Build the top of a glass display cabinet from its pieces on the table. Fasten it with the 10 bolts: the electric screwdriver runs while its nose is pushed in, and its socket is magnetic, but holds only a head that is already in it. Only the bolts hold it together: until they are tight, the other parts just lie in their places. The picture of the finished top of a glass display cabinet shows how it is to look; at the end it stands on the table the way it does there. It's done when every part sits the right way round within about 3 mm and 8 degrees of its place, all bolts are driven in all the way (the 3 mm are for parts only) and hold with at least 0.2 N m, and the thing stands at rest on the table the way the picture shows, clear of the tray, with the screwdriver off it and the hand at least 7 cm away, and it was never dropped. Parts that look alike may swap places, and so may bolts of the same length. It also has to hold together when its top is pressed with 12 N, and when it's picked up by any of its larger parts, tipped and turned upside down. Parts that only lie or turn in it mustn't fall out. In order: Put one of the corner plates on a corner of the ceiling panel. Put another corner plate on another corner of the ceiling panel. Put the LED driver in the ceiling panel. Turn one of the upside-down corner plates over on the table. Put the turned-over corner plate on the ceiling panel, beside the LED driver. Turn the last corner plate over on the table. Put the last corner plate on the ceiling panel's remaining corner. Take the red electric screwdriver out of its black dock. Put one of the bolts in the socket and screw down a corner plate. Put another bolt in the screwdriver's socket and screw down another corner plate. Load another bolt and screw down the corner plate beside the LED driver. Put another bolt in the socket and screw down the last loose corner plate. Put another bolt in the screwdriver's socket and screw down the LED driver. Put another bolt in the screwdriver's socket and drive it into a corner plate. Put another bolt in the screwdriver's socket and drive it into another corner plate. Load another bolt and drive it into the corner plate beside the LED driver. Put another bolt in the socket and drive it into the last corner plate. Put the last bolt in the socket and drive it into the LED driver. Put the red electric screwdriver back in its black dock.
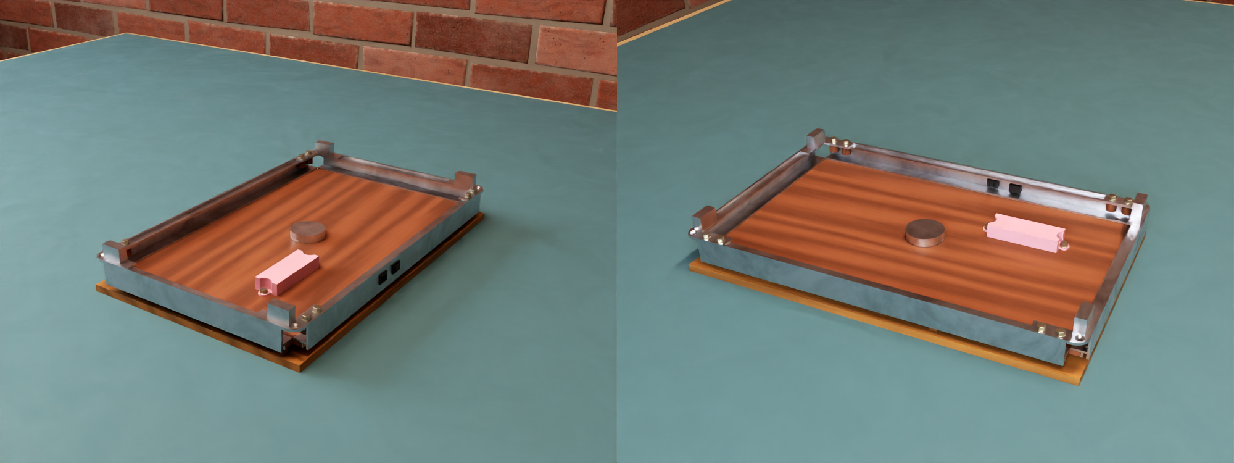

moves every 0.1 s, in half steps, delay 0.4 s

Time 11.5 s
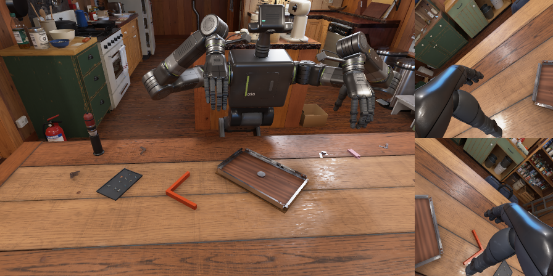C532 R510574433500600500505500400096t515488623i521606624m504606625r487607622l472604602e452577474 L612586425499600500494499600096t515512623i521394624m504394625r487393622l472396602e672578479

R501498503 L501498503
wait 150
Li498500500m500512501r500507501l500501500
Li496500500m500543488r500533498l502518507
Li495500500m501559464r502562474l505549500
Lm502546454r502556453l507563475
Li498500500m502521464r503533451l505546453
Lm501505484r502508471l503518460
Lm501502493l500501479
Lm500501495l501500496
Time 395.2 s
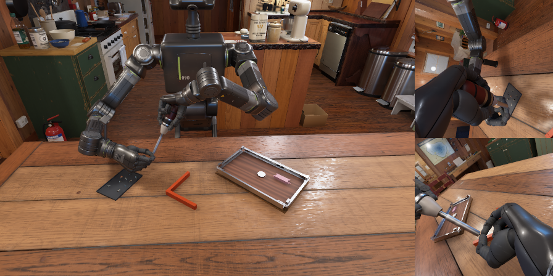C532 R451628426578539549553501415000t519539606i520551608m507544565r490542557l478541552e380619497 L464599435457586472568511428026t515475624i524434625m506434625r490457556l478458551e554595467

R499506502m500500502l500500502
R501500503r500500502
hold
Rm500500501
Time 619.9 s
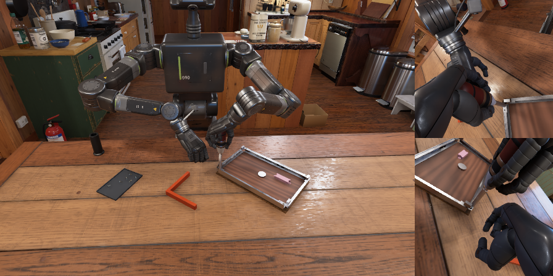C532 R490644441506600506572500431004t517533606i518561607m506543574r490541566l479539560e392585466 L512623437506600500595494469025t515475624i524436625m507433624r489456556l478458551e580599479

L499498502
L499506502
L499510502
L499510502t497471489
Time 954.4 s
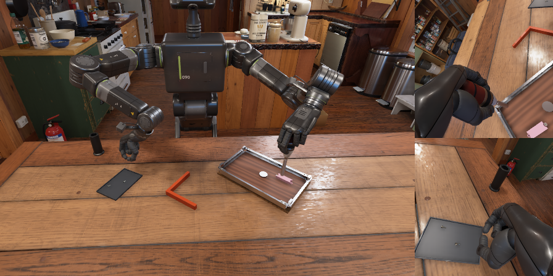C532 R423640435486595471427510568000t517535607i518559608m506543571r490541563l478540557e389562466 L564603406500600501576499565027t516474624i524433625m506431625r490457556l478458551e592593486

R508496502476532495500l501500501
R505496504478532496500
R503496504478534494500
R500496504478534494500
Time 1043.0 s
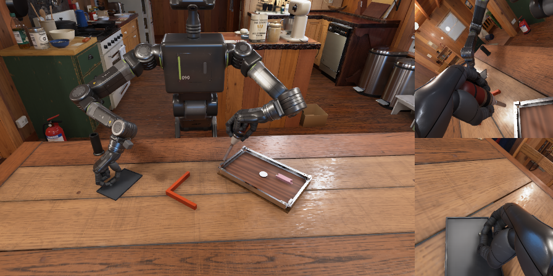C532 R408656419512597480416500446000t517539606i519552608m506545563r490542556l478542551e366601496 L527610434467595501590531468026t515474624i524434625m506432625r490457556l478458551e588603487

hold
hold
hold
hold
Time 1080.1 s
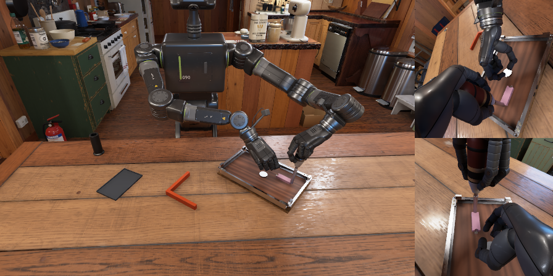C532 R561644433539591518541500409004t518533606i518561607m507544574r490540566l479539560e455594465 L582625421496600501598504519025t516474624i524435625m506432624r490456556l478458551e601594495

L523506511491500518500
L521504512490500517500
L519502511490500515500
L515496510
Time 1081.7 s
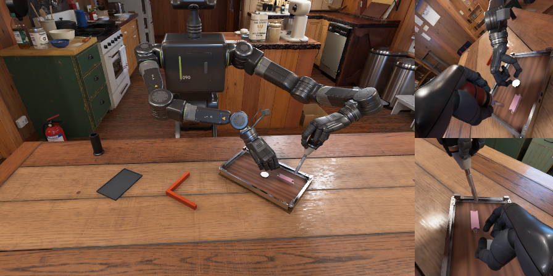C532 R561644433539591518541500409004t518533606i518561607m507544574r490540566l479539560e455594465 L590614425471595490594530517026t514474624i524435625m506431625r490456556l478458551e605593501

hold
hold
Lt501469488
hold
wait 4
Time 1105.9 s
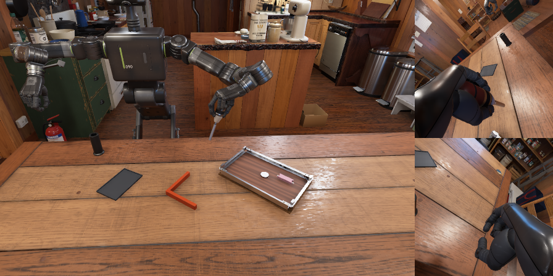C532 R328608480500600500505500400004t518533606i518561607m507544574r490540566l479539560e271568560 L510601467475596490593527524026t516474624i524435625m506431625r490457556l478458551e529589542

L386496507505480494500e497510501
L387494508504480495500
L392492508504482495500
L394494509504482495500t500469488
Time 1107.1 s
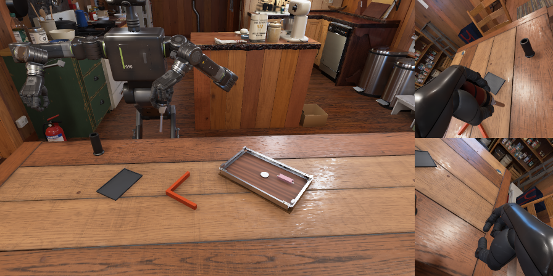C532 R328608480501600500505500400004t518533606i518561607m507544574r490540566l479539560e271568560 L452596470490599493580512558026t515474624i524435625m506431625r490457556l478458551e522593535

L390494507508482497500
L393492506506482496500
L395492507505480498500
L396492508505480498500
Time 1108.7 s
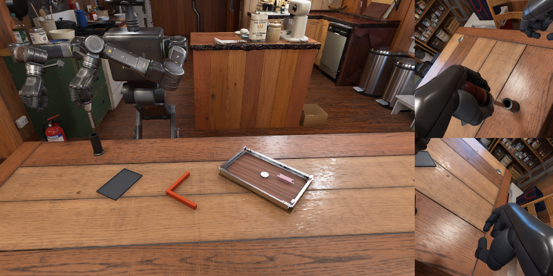C532 R327608480501600500505500400004t518533606i518561607m507544574r490540566l479539560e271568560 L377597475499600508546493588026t515474624i524435625m506431625r490457556l478458551e461579504

hold
hold
L504496502
hold
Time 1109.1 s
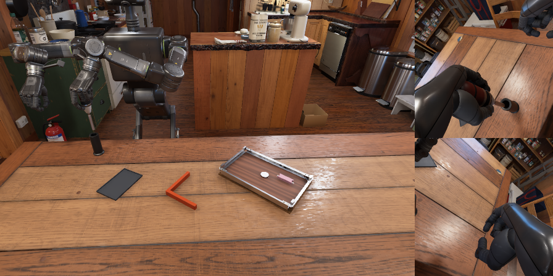C532 R328608480501600500505500400004t518533606i518561607m507544574r490540566l479539560e271568560 L376598474499600508546493588026t515474624i524435625m506431625r490457556l478458551e461581504

hold
Lt502469488
hold
hold
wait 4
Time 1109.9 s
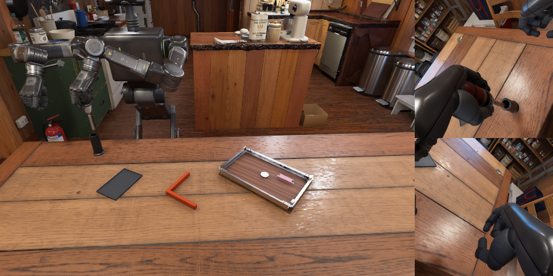C532 R328608480501600500505500400004t518533606i518561607m507544574r490540566l479539560e271568560 L376599474499600508546493588026t515474624i524435625m506431625r490457556l478458551e461581504

hold
L498508499
L495524496502500501500
L495538497
L498540499
L499542502
L502542501
L504542502
L503542504
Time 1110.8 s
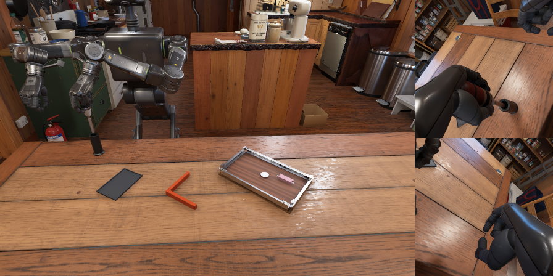C532 R328608480501600500505500400004t518533606i518561607m507544574r490540566l479539560e271568560 L375603474498600509546493588026t515474624i524435625m506431625r490457556l478458551e460583504

L503542504
L501542503e506520505
L502538501
L500532500
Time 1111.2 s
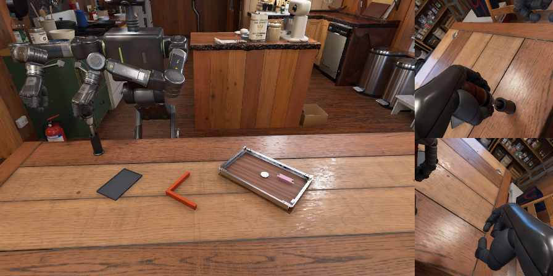C532 R328608480501600500505500400004t518533606i518561607m507544574r490540566l479539560e271568560 L375612473498600509546493588026t515474624i524435625m506431625r490457556l478458551e462589506

L501520503
hold
hold
hold
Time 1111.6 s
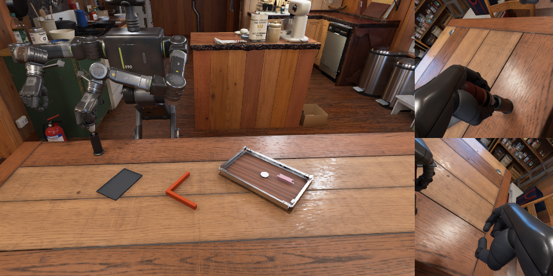C532 R328608480501600500505500400004t518533606i518561607m507544574r490540566l479539560e271568560 L375621474498600509546493588026t515474624i524435625m506431625r490457556l478458551e463593507

hold
L502496501
L502500501
L502504501
L501506503
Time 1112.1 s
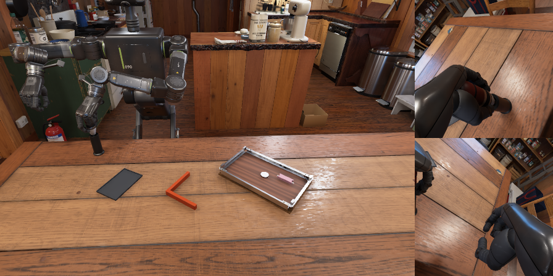C532 R328608480501600500505500400004t518533606i518561607m507544574r490540566l479539560e271568560 L375624474498600509546493588026t515474624i524435625m506431625r490457556l478458551e463595507

L501506503
L501506503
L502506501
L504506502
L501494503
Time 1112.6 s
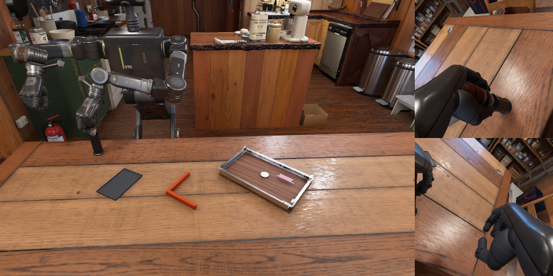C532 R328608480501600500505500400004t518533606i518561607m507544574r490540566l479539560e271568560 L375626473498600509546493588026t515474624i524435625m506431625r490457556l478458551e463595508

L501492503i498510497
L500490500
hold
hold
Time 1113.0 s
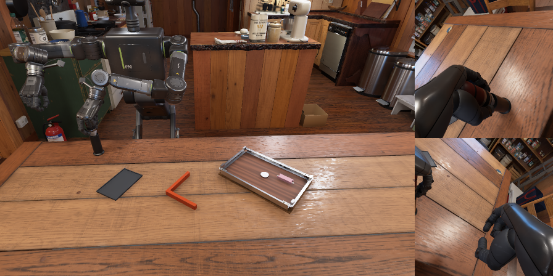C532 R328608480501600500505500400004t518533606i518561607m507544574r490540566l479539560e271568560 L375627474498600509546493588026t515474624i524435625m506431625r490457556l478458551e463596508

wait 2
L502498501t501484496i499505499m500507498
Lt500499500i500500501m500501500
Lt500501500i500499500m500499500
Lt500501500i500498500m500498500
Lt500501499i500498499m500498499
Lt500501500i500497500m500497500
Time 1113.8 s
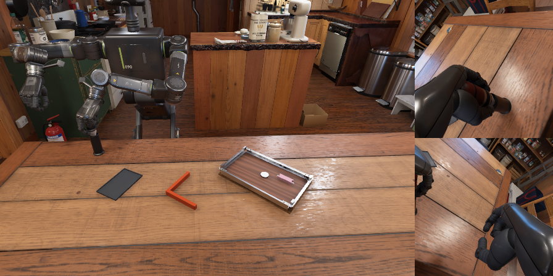C532 R328608480501600500505500400004t518533606i518561607m507544574r490540566l479539560e271568560 L375627473498600509546493588027t516475624i524434626m506431625r490457556l478458551e463596508

Lt499508499i500491499m500492500r500500503l500501503
Lt499514500i500486500m500487501r500501504
Lt500514500i500485500m500486500r500502507l501502506
Lt500509500m500492500l501501504
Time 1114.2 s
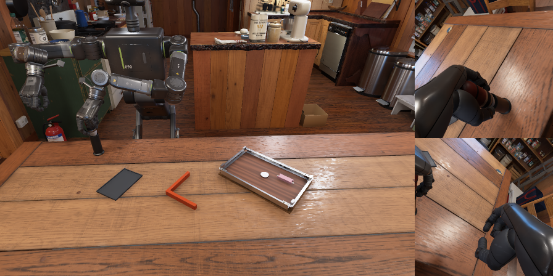C532 R328608480501600500505500400004t518533606i518561607m507544574r490540566l479539560e271568560 L375627473498600509546493588032t516478624i524432625m506429625r490457556l478458551e463596508

Lt500503500m500498500r500500503l500500503
Lr500500502l500500502
L503486504r500500502
L504468502l501501502
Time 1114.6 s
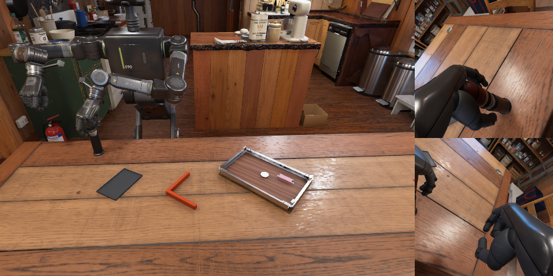C532 R328608480501600500505500400004t518533606i518561607m507544574r490540566l479539560e271568560 L375627473498600509546493588059t515491624i524417626m506415625r490459561l478460555e463596508

L503446499r500501502
L501432498
L500426500
L501426503
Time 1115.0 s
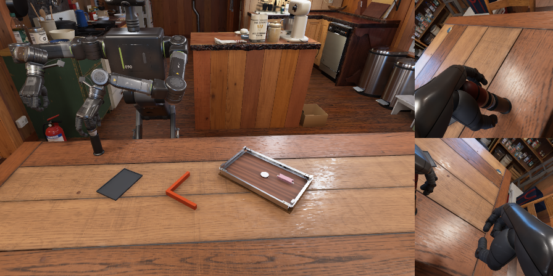C532 R328608480501600500505500400004t518533606i518561607m507544574r490540566l479539560e271568560 L375626473498600509546493588062t515492624i524415625m506415625r490459565l478460558e463596508

L502430505
L501434507
L502444505
L503452504
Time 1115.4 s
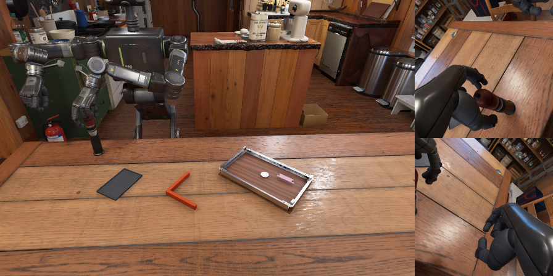C532 R328608480501600500505500400004t518533606i518561607m507544574r490540566l479539560e271568560 L375611473498600509546493588062t515492624i524415625m506415625r490460566l479461559e461588505

L503468504
L501482503
L501494503
hold
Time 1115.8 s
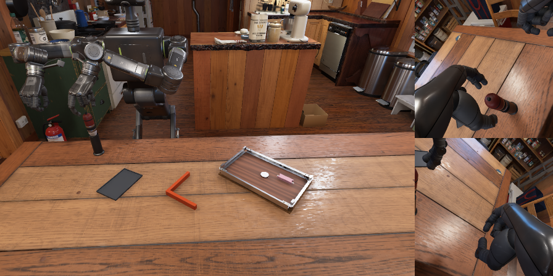C532 R328608480501600500505500400004t518533606i518561607m507544574r490540566l479539560e271568560 L375601474498600509546493588062t515492624i524415625m506415625r490460566l479461559e460583504

hold
hold
hold
hold
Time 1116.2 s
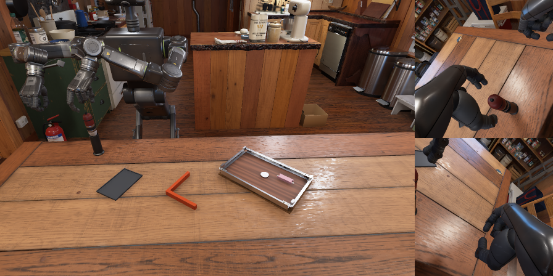C532 R328608480501600500505500400004t518533606i518561607m507544574r490540566l479539560e271568560 L375598474498600509546493588062t515492624i524415625m506415625r490460566l479461559e459581504

hold
hold
hold
hold
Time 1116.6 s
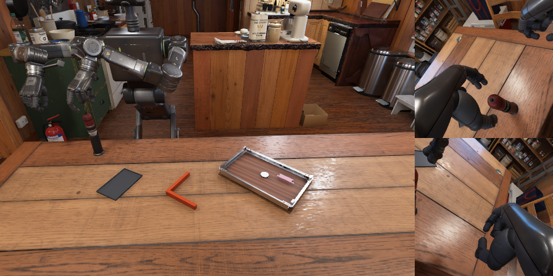C532 R328608480501600500505500400004t518533606i518561607m507544574r490540566l479539560e271568560 L375598474498600509546493588062t515492624i524415625m506415625r490460566l479461559e459581504

hold
hold
hold
hold
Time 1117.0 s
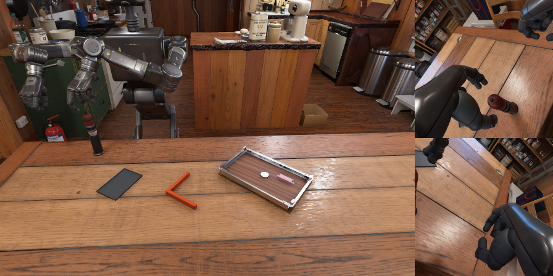C532 R328608480501600500505500400004t518533606i518561607m507544574r490540566l479539560e271568560 L375598474498600509546493588062t515492624i524415625m506415625r490460566l479461559e459581504

done
